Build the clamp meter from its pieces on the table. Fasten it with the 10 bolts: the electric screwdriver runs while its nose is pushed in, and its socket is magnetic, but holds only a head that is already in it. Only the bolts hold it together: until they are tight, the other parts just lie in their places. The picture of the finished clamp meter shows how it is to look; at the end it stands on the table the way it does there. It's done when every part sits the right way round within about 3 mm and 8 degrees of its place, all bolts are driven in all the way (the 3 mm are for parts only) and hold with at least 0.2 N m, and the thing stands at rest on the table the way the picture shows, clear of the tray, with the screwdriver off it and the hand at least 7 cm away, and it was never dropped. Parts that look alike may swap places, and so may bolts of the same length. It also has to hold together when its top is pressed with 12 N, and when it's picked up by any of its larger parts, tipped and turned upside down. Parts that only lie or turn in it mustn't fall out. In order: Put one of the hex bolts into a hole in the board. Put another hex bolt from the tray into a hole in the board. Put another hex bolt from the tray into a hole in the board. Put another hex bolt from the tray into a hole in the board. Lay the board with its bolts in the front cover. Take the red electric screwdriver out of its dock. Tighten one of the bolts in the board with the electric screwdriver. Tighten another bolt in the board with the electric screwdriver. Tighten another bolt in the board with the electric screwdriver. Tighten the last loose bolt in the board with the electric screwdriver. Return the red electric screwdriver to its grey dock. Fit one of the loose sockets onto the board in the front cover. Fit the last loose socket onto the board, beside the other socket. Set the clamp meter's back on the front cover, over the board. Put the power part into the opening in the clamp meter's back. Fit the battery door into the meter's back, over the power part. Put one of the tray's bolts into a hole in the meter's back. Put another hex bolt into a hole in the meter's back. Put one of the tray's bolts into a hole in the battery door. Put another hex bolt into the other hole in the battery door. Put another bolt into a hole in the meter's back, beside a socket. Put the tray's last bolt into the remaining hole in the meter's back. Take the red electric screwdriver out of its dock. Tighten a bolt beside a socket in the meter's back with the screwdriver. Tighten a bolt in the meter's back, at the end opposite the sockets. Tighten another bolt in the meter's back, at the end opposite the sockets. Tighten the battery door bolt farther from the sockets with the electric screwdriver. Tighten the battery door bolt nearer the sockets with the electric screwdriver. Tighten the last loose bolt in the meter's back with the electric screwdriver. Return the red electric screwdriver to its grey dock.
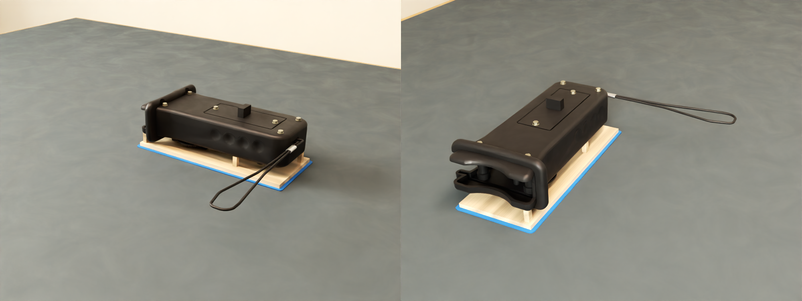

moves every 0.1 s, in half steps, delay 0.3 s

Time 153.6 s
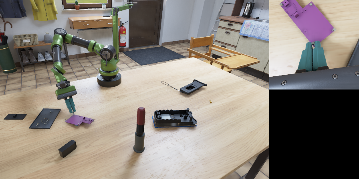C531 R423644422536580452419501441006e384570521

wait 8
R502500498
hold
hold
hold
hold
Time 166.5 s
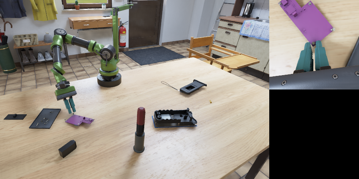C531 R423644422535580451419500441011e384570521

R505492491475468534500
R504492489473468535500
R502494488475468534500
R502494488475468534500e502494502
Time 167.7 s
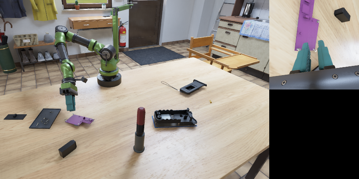C531 R425636416519568429497428431020e386567523

R504492487479472534500
R504490489479472534500
R505490491481474533500
R507492493481474533500
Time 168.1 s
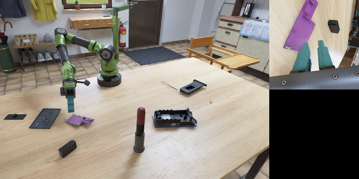C531 R426634412520559422531421448020e384571522

R509492494481472533500
R510492496481474531500
R510492496483474531500
R510494498483474533500
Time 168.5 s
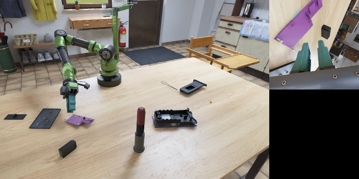C531 R427632410522552418560426470020e384573523

R510494500483474533500
R510492500483474531500
R510492500483474531500
R510494502483474531500
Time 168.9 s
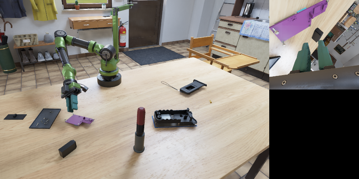C531 R430630409527547416581442494020e383574523

R510494502483474531500
R510494500485474531500
R508496501485474531500
R509496503484474529500
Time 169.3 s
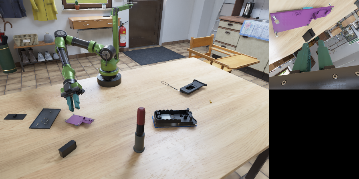C531 R432629409533542416591464518020e384574523

R510496502484474529500
R510496500487472530500
R510496498487470530500
R508498499487470530500
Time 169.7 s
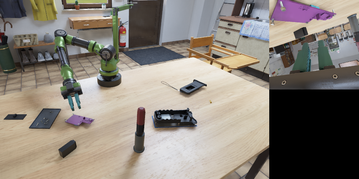C531 R434628410541541418591489540020e384573523

R508498499489470530500
R508496499489470530500
R508496499489468530500e507478479
R510498498489466530500
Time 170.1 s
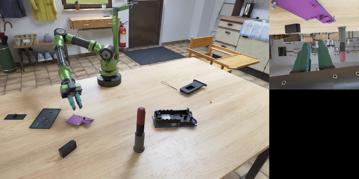C531 R436627410549542424579515559020e384570521

R508498499491464530500
R508496499491464532500
R508498501493464533500
R508498501493462533500
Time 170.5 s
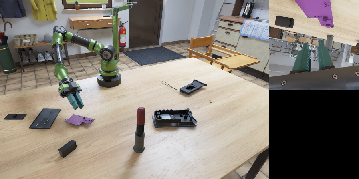C531 R438626409557549434553540575020e386564515

R506498499493460533500e519468465
R506498499495458533500
R506500501497458535500
R504502501500456536500
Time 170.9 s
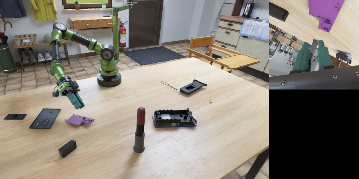C531 R440626410560559446522552582020e389560510

R504500501500456538500
R504498501500456538500
R502498502502454540500
R500500502505454542500
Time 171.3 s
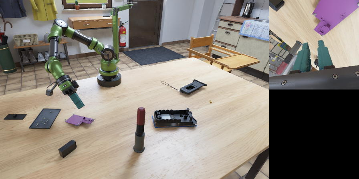C531 R441626410557574464480555581020e394553501

R500500500505454544500
R498500498505454544500
R498510498504460540500
R498522498503468534500
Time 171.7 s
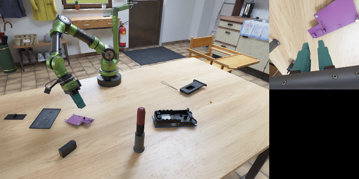C531 R441626410541590483438541567020e403546491

R500530498501480520500
R502534498499492508500
R500524500
R500508500
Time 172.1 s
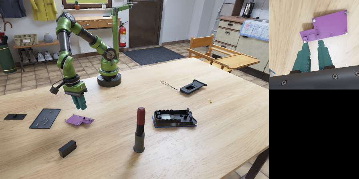C531 R441628410515599495412516544020e412541482

hold
hold
hold
hold
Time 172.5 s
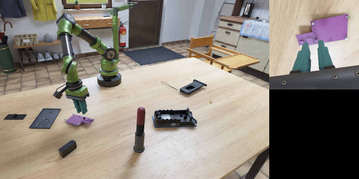C531 R441633410512599495410513541020e413543480

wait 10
R500514500
R500530498e500508490
R502536498498500500500
R502536500
R500532500
R500526500
